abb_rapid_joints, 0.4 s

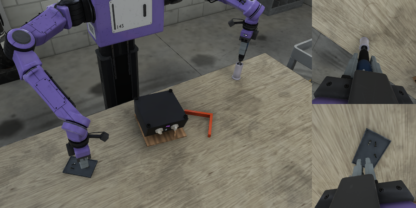R joints 96 56 53 82 -65 -71 138, 530 -404 47, 0 -5 -100, -100 8 0, 11. L joints 126 112 56 116 -62 -117 78, 344 508 173, 0 -1 -100, 52 -86 0, 34. Torso joints 767. Base. Camera 1193 -460 919, -64 35 -68, 48 88 1
T_ROB_R: MoveAbsJ [95.8,56.1,53.2,81.7,-64.6,-71.1,137.6], vmax, fine, tool0;
T_ROB_R: g_MoveTo 10.8;
T_ROB_L: MoveAbsJ [125.9,112.1,55.6,116.2,-62.2,-117.0,78.0], vmax, fine, tool0;
T_ROB_L: g_MoveTo 34.3;
Set_torso [767.1];
Set_base [0.0,0.0,0.0];

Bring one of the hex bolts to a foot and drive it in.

T_ROB_R: MoveAbsJ [95.1,55.8,53.0,81.1,-65.1,-70.0,137.1], vmax, fine, tool0;
T_ROB_L: MoveAbsJ [125.8,112.1,55.9,116.3,-61.9,-117.4,78.2], vmax, fine, tool0;
T_ROB_L: g_MoveTo 0.0;
